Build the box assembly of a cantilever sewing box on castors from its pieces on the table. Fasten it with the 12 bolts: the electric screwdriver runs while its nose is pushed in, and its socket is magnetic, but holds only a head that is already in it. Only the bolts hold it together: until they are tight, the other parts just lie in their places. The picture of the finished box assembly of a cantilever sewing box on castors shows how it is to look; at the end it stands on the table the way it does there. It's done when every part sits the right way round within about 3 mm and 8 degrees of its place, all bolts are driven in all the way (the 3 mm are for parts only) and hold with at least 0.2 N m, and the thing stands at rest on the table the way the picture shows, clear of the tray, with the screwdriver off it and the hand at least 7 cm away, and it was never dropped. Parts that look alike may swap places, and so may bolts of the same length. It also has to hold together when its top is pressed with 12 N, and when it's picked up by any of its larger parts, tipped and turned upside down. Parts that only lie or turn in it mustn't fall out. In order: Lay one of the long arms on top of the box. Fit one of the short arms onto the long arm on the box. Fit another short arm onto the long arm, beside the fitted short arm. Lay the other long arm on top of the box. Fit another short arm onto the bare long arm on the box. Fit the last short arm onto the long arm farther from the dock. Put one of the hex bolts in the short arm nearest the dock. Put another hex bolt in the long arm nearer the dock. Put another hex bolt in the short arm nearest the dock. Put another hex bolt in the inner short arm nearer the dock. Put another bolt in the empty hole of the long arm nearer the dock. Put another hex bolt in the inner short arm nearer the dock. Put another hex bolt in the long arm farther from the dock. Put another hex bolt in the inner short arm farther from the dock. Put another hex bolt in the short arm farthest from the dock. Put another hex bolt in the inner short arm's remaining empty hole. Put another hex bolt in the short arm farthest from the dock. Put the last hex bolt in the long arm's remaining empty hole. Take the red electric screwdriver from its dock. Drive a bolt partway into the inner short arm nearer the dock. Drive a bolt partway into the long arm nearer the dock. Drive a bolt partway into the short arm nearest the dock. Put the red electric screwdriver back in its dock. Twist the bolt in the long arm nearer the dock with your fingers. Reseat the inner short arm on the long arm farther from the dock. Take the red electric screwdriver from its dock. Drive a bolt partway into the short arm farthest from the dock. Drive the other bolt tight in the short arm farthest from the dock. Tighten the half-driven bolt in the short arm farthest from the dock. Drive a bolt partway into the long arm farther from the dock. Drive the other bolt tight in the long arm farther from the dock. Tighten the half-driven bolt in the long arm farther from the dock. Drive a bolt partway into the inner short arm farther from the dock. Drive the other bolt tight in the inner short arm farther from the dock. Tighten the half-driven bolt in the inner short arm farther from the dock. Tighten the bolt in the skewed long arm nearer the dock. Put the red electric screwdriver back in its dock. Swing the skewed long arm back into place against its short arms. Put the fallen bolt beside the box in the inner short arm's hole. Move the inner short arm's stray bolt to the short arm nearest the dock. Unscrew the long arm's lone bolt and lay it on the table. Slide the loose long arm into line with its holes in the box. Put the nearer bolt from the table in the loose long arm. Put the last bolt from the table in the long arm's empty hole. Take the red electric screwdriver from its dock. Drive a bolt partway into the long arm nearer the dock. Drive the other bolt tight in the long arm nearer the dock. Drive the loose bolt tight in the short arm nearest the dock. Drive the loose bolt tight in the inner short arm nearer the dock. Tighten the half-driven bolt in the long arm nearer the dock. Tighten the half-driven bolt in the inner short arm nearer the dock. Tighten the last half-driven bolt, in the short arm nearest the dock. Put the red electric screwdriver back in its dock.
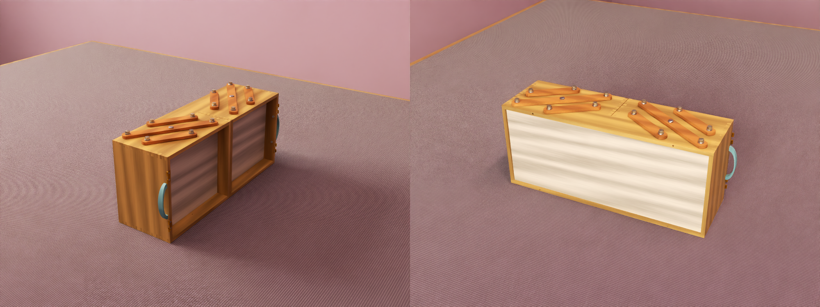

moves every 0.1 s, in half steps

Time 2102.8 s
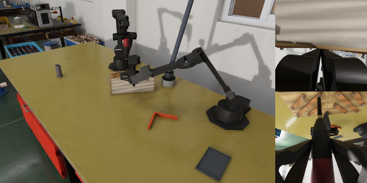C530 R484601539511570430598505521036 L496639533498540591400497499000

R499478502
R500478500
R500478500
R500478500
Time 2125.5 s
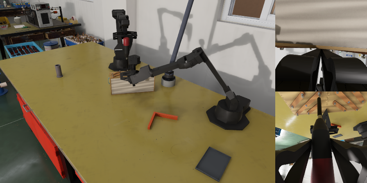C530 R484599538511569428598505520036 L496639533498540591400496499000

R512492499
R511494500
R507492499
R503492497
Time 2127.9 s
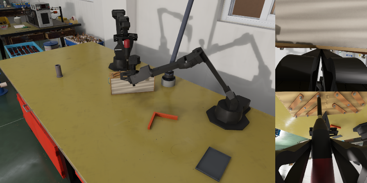C530 R485602538512569429598505521036 L496639533498540591400496499000

R498450486492500499500
R495456487494500499500
hold
hold
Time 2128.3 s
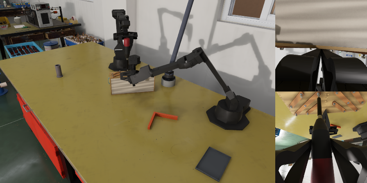C530 R485600538512570429598505522036 L496639533498540591400496499000

R498466490
hold
hold
hold
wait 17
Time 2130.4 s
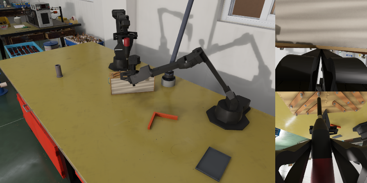C530 R485600538512570429598505521036 L496639533498540591400496499000

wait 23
R499470493
R501472498
R504474506492498499500
R506476507
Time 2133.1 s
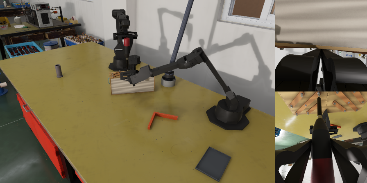C530 R484600538512570429598506521036 L496639533498540591400496499000

R506480507
R506480505
R507480503
R505478502
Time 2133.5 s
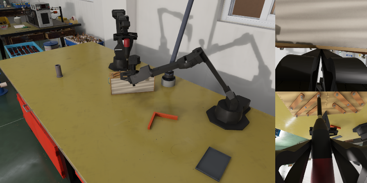C530 R485601538512570430597506522036 L496639533498540591400496499000

R506478501
R506478501
R506478501
R506478501
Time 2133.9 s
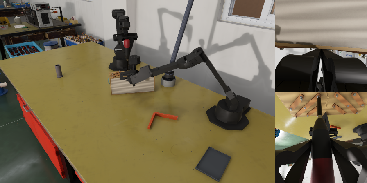C530 R485602538512570430597506522036 L496639533498540591400496499000

R504478500
hold
R504478502
hold
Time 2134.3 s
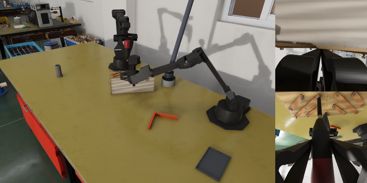C530 R485603538512570429597506522036 L496639533498540591400496499000

hold
hold
hold
hold
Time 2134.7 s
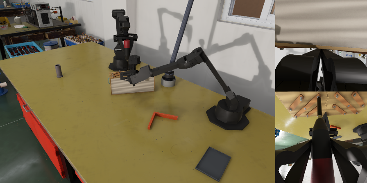C530 R485603538512570429597506522036 L496639533498540591400496499000

hold
hold
hold
R502480501
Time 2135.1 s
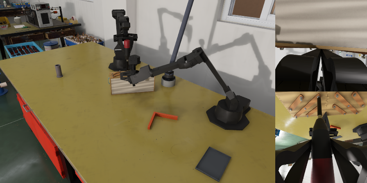C530 R485603538512570429597506522036 L496639533498540591400496499000

R497488497496502498500
R493490497
R490486498
R489484500496502500500
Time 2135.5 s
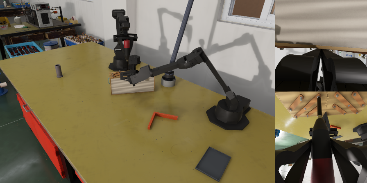C530 R485603538512570429597505522036 L496639533498540591400496499000

R491482500494502499500
R491482500
hold
R493484501496502500500
R499486497496500500500
hold
R495486496
R494484495496502500500
hold
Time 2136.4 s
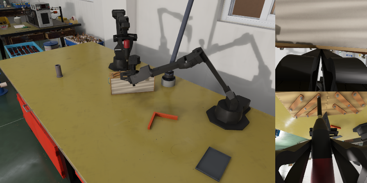C530 R485603538512569429598505522036 L496639533498540591400496499000

R495484496
R500486496496500500500
R503486497
R505486498
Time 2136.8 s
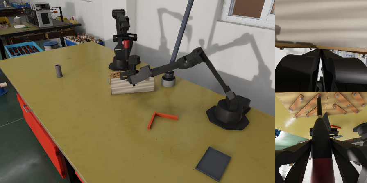C530 R484603538512569429598505521036 L496639533498540591400496499000

hold
R505486498496498500500
R502486496
R498486495496500500500
R495486496
R494486495
hold
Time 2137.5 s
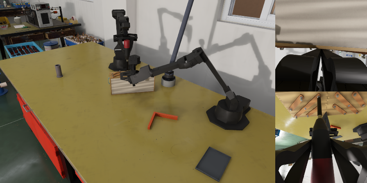C530 R485603538512569429597505522036 L496639533498540591400496499000

hold
R495486496
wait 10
R494484499496502500500
R492482503494502499500
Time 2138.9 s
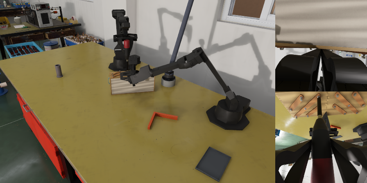C530 R485603538512569429597505522036 L496639533498540591400496499000

R491482505
R489482504
R489482504
hold
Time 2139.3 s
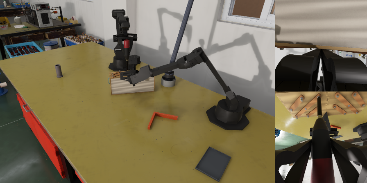C530 R484603539512569429598505521036 L496639533498540591400496499000

R490486502496502500500
R494492499497502501500
R493492497
R494488495496502500500
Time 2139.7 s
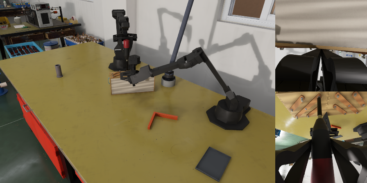C530 R484603539512569429598505521036 L496639533498540591400496499000

R495486498
R499484502496500500500
R500484504
hold
R502482501494498499500
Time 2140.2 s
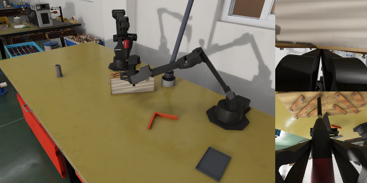C530 R484603539512569429598505521036 L496639533498540591400496499000

R503480497
R504478495
hold
R501476492494500499500
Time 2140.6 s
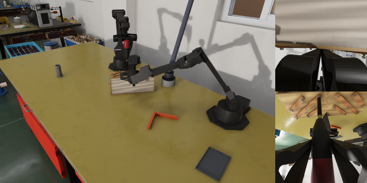C530 R484603539512569429598505521036 L496639533498540591400496499000

R498476490494502499500
R495476491
hold
R494476495
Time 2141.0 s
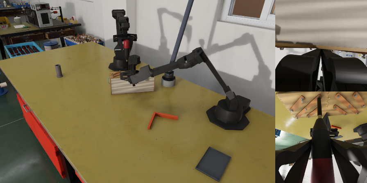C530 R484603539511569429598506521036 L496639533498540591400496499000

R493480501
R497480503
R500480504494500499500
R504482502
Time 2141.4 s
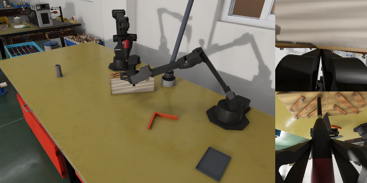C530 R484603539511569429598505521036 L496639533498540591400496499000

R505484498496498500500
hold
hold
R503484497
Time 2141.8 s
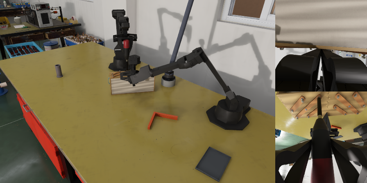C530 R484603539511569429598505521036 L496639533498540591400496499000

hold
hold
hold
hold
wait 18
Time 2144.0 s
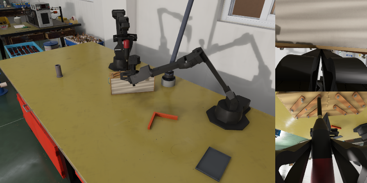C530 R484603539511569429598506521036 L496639533498540591400496499000

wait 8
R504482495
R508480492494498499500
R510480493
R509482495
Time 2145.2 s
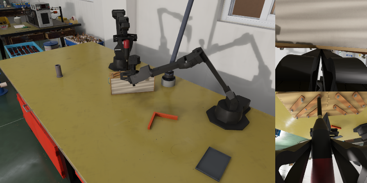C530 R484603539511569429598506521036 L496639533498540591400496499000

R508484497496498498500
R509486495
R505484494
R501482492496502498500
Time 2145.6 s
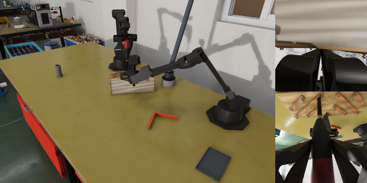C530 R484603539511569429597506522036 L496639533498540591400496499000

R497482492
R495482491
R494482493495502498500
hold
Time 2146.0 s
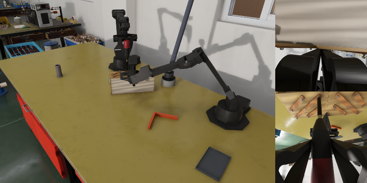C530 R484603539511570429598506521036 L496639533498540591400496499000

R498482495
R503484497494498499500
R506484496
hold
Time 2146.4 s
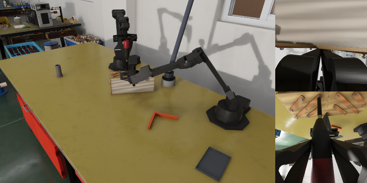C530 R484603539511570429598505521036 L496639533498540591400496499000

hold
R508484497
hold
hold
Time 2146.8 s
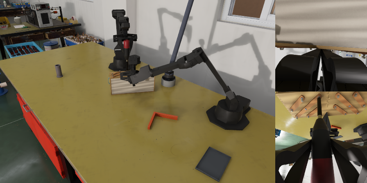C530 R484603539511569429598506521036 L496639533498540591400496499000

hold
hold
hold
hold
hold
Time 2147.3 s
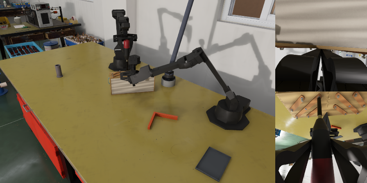C530 R484603539511569429598506521036 L496639533498540591400496499000

hold
hold
hold
hold
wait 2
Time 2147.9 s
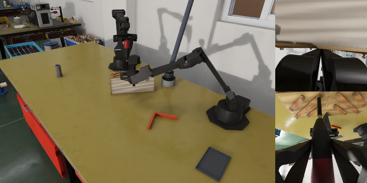C530 R484603539511569429598506521036 L496639533498540591400496499000

R506486496496498498500
hold
hold
hold
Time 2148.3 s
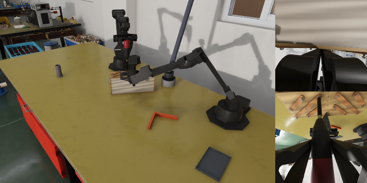C530 R484603539511569429597506522036 L496639533498540591400496499000

hold
hold
hold
hold
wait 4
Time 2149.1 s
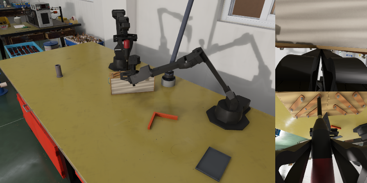C530 R484603539511569429597506522036 L496639533498540591400496499000

hold
hold
hold
hold
hold
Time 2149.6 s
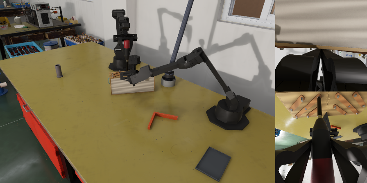C530 R484603539512569429597506522036 L496639533498540591400496499000

hold
hold
hold
R503488497
R503492499498500499500
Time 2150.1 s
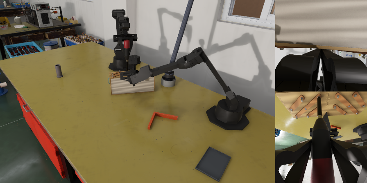C530 R484603539512569429597506522036 L496639533498540591400496499000

R504498500
R505498498500500500500
R505504498503500499500
R505512498506500501500
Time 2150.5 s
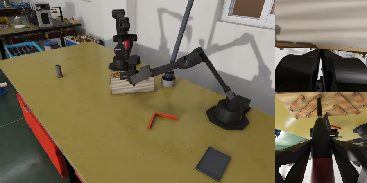C530 R484603539511570429598506521036 L496639533498540591400496499000

R505516498506500501500
R503514499
R500512500
R500514500506500501500
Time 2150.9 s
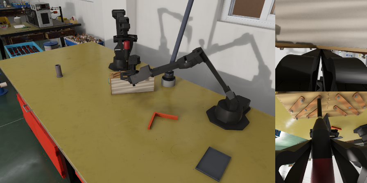C530 R484604538511570430597506521036 L496639533498540591400496499000

R500516500
hold
hold
R499516502
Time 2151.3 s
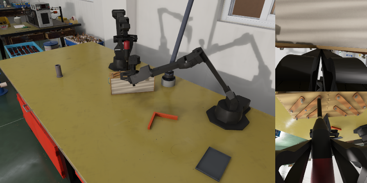C530 R484604538511571430597506521036 L496639533498540591400496499000

hold
R499516502
R500516500
hold
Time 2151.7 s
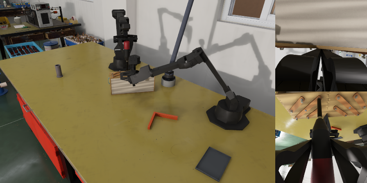C530 R484604538511571430597506521036 L496639533498540591400496499000

hold
R500516500
hold
R500516500
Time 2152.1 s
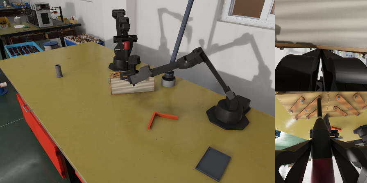C530 R484605538511571430597506521036 L496639533498540591400496499000

R500510500503500499500
R499494502498500499500
R499480502493500497500
R499474502490500498500
